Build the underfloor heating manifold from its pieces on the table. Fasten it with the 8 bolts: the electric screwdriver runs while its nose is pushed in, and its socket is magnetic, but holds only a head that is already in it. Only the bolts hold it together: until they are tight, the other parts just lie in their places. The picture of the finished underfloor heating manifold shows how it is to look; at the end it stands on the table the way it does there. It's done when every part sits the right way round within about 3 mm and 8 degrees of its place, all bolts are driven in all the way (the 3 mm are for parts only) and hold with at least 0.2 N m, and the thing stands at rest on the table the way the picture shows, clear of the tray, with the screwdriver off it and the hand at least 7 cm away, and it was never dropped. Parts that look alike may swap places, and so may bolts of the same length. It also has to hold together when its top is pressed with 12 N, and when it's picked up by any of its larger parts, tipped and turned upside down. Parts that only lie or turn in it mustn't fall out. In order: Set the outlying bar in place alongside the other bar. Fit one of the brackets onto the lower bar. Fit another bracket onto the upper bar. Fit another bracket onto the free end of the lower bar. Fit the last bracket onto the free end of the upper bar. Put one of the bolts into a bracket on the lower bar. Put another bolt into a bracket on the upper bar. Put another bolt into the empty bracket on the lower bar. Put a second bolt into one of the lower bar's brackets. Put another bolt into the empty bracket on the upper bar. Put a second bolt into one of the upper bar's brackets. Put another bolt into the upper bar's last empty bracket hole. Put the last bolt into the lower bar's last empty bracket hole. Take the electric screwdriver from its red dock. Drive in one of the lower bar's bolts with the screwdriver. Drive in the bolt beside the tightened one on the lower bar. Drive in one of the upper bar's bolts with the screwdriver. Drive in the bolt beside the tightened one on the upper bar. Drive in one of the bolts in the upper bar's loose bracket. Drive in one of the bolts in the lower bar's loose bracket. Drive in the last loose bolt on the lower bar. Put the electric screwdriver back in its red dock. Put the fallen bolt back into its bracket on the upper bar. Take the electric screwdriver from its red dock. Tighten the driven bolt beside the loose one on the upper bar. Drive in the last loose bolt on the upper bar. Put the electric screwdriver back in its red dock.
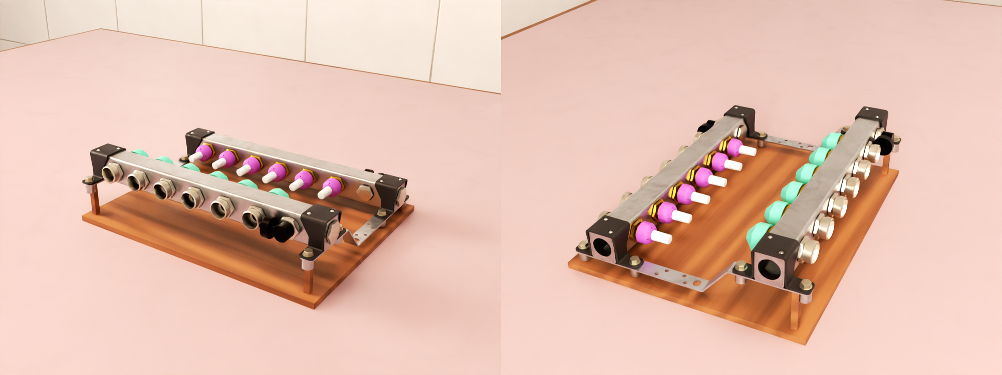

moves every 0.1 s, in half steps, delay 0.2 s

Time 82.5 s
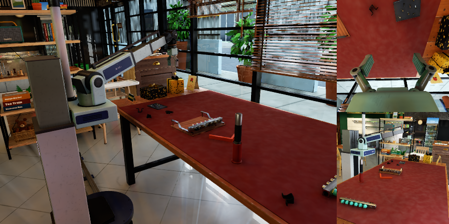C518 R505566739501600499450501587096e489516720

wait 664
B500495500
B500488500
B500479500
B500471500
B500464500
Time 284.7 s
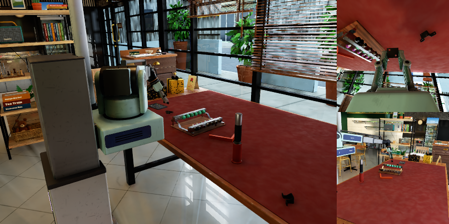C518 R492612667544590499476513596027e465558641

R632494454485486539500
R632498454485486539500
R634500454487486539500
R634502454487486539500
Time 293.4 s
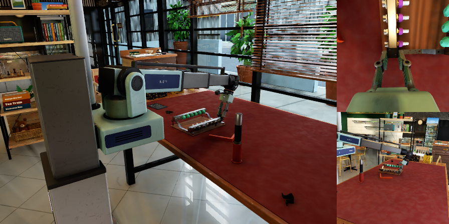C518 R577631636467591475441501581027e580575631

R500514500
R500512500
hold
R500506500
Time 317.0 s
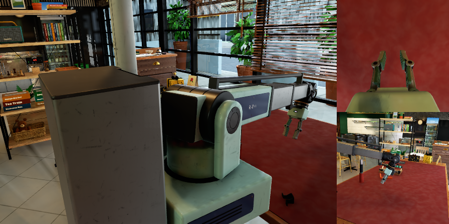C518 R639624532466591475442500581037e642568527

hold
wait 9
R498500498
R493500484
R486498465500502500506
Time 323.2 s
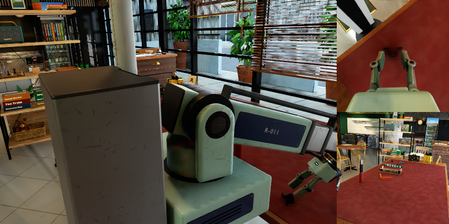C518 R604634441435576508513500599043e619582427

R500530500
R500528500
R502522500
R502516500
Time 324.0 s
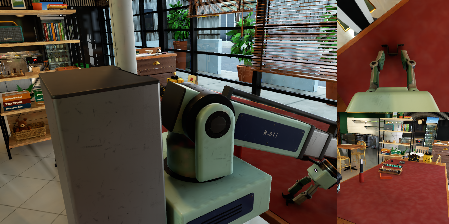C518 R604640441435575508513500599043e620588427

R500502500500500500460
R500500500500500500460
hold
R500500500500500500490
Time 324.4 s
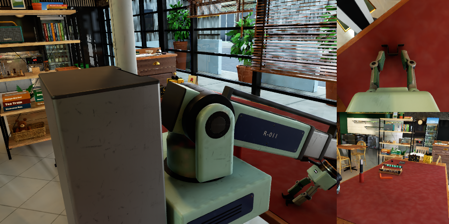C518 R604641441435575508513501599042e620588427

R500500500500500500490
R500500500500500500490
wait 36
R500490500
R498476500
R501462490500502498500
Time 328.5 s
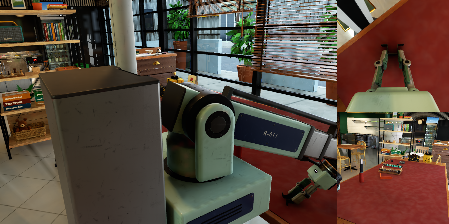C518 R604641441435575508513500599027e620588427

R504452476500504498500
R511452449500512498500
R517458421498522496500
R521470395498530496500
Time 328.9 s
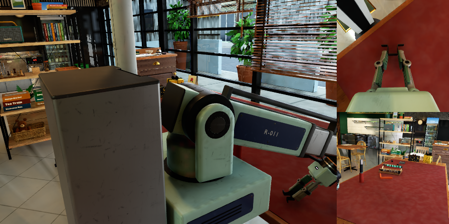C518 R604636439435576509514500599027e619584425

R522480377498538496500
R523490367498542496500
R523498359498544496500
R524504357498544498500
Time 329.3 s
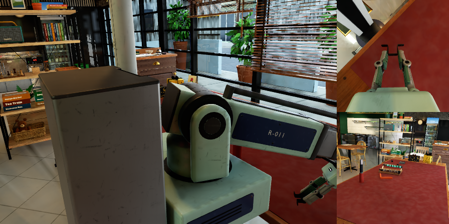C518 R608630422439577520531500595027e619578403

R526508357498544500500
R525510359500544502500
R525512359502544504500
R525512365502540504500
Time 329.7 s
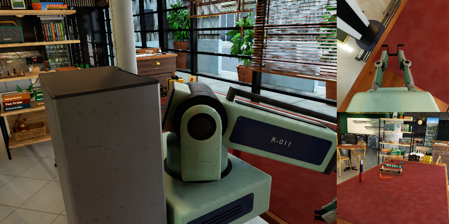C518 R611630403446578532550500586027e618578385

R525512373502536504500
R521512393502526504500
R518510417
R512508445500508502500
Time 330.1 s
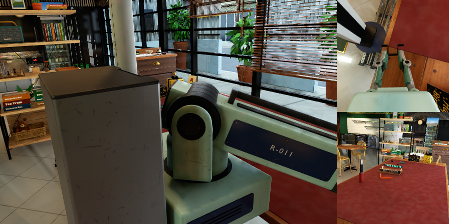C518 R615632381453576545569500573027e619580361

hold
hold
hold
hold
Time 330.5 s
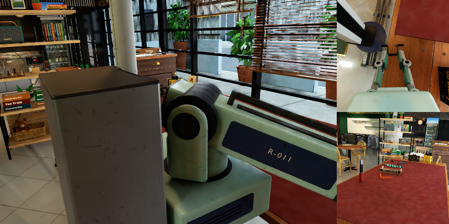C518 R617633370455575549574500567027e620582350

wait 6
B500503500
B500506500
B499510500
B499513500
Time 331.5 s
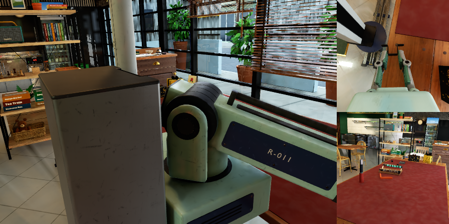C518 R617633370455575549574500567027e620582350

B500517500
B500520500
B500524500
B500527500
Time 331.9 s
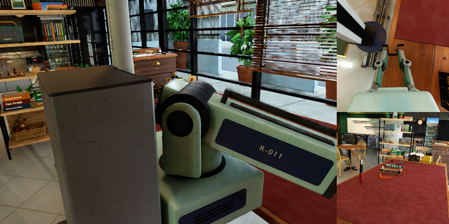C518 R614633375455575549574500567027e617582355

B500530500
B500533500
B499536500
B499539500
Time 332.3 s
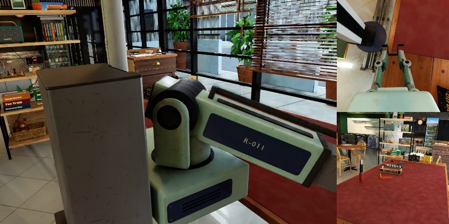C518 R608633385455575548574500567027e611582365

B500542500
B500545500
B500548500
B500551500
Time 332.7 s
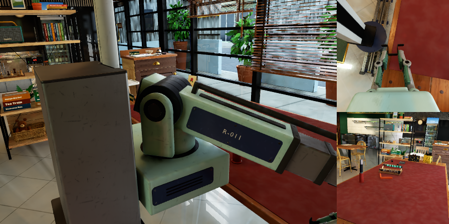C518 R599633399455575549574500567027e603582379

B499553500
B499556500
B500558500
B500560500
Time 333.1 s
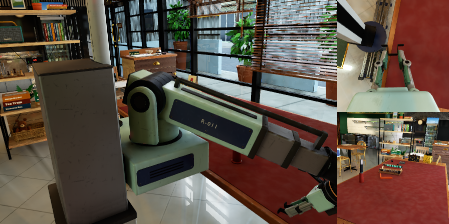C518 R588633418455575548574500567027e592582398

B499562500
B499564500
B500566501
B500568501
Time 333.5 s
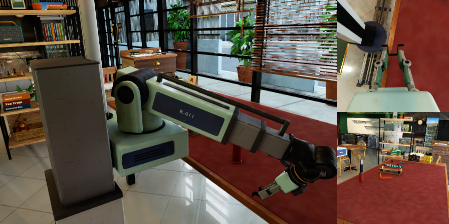C518 R575633441455575548574500567027e578582421

B499569500
B499571500
B500572500
B500573500
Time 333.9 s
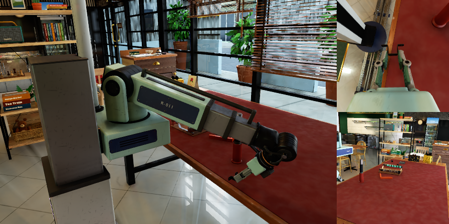C518 R560633466455575548574500567027e564582446

B499574500
B499575500
B500576500
B500576500
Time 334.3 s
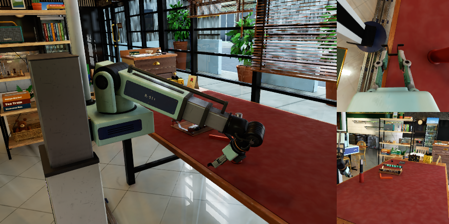C518 R544633494455575548574500567027e548582474

B499576500
B499577500
B500577500
B500577500
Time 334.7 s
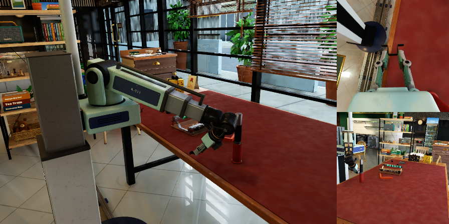C518 R525633526455575548574500567027e527582509

B499576500
B499576500
B500575500
B500574500
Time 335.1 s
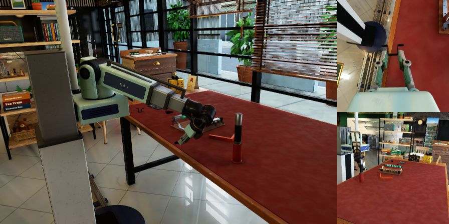C518 R510633551455575548574500567027e514582531

B499573500
B499573500
B500572500
B500570501
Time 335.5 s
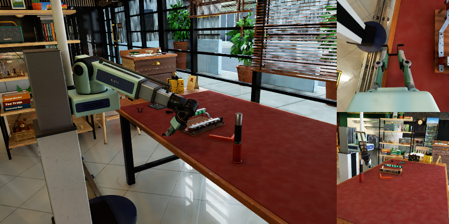C518 R494633579455575548574500567027e497582559

B499568501
B499566500
B500565500
B500563500
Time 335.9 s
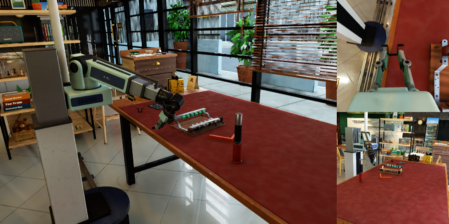C518 R479633606455575548574500568027e482582586

B500561500
B500559500
B499557500
B499554500
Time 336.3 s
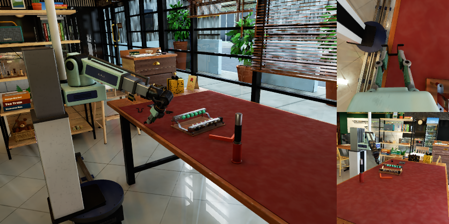C518 R465633630455575548574500568027e468582610

B500551500
R502500500 B500549500
B500547500
B500544500
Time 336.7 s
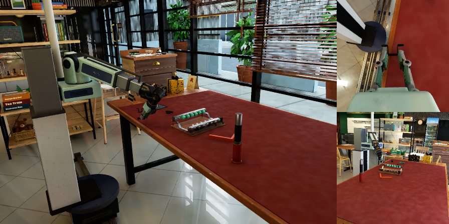C518 R453633650455575548574500568027e456582630

B500540500
B500537500
B500534500
B500531500
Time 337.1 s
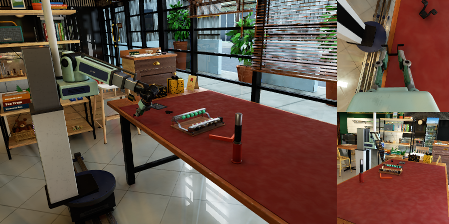C518 R443633667455575548574500568027e446582647

B499528500
B499525500
B500522500
B501518500
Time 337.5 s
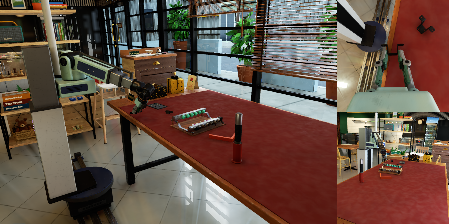C518 R435633680455575548574500568027e438582661

B500514500
B499511500
B500508500
hold
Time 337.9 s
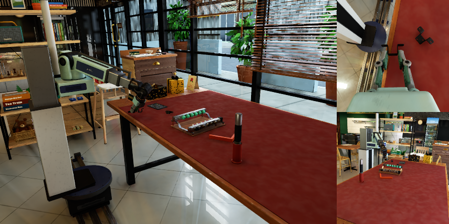C518 R431633686455575548574500568027e435582667

B500501500
hold
hold
hold
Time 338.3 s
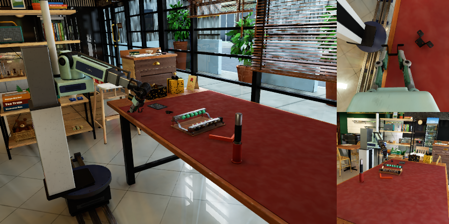C518 R431633687455575548574500568027e434582667

hold
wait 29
R500488500
R502474498498500500500
R513458489492502503500
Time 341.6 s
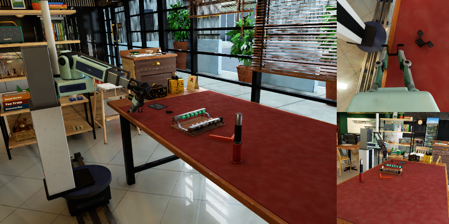C518 R431633687455575548574500568027e434582667

R525450480484502505500
R538452471473506508500
R544458467463508511500
R547466465457512513500
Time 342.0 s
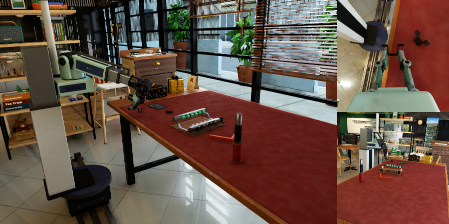C518 R433627686455577545574505567027e436577667

R547472465455514515500
R547474465455516515500
R544478467453516513500
R547480465453518511500
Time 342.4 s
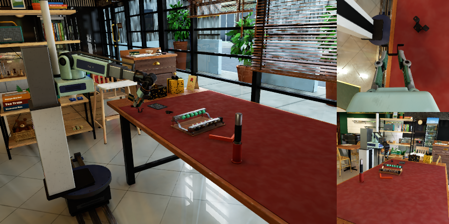C518 R440621680451582530577524558027e444570669

R544482467453518511500
R544484467453518509500
R544484467453518509500
R546486467451518507500
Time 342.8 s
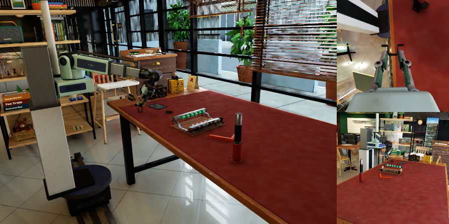C518 R448618674448585511580544540027e454565673

R546488467452518505500
R546488467452518503500
R544488467452518503500
R544488467452518501500
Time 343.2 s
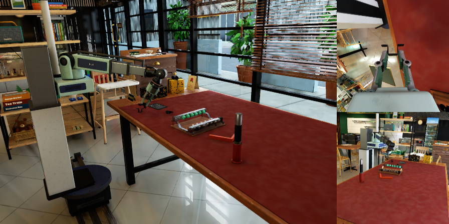C518 R455616670446584497582554521027e461564676

R546490467452518501500
R546490467452518499500
R546492467452516499500
R548492467452516497500
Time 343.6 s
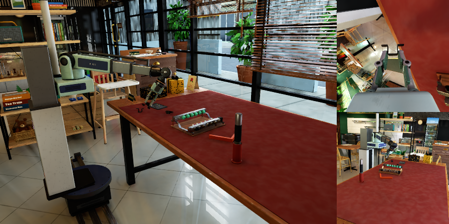C518 R463614664444580479582556495027e471564680

R549490465452516497500
R553490462454520493500
R555490458457524489500
R562490450461528485500
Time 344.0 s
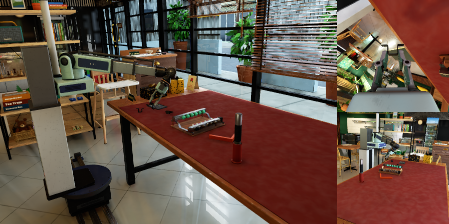C518 R471612658443574464582551473027e479566682

R566488444465532484500
R570488443467534482500
R570490441469534480500
R570492441469536480500
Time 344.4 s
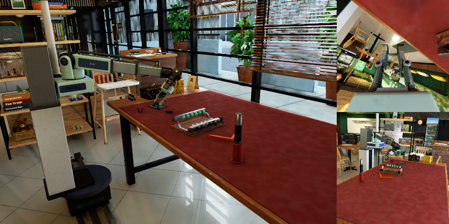C518 R479611651443571459580538454027e486567679

R570496441469536478500
R570500439469536478500
R572506439471534480500
R570512441475530482500
